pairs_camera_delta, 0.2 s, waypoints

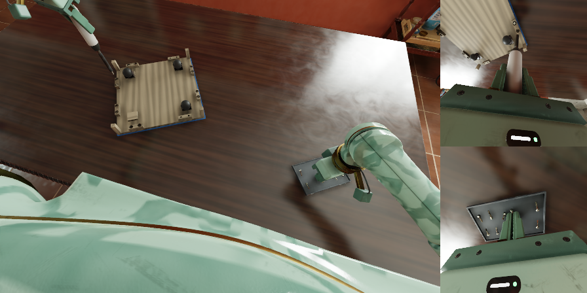R 300 88 565, 0 44 90, -95 29 -14, 2. L -391 -346 546, 14 17 98, -89 -41 20, 30. Base. Camera 1322, 0 -44 -90

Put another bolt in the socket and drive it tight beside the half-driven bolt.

R: position x=+0 y=+1 z=+1 rotation rx=-0.1 ry=+0.0 rz=+0.0 grip=+1 | L: position x=+0 y=+0 z=-1 grip=-30
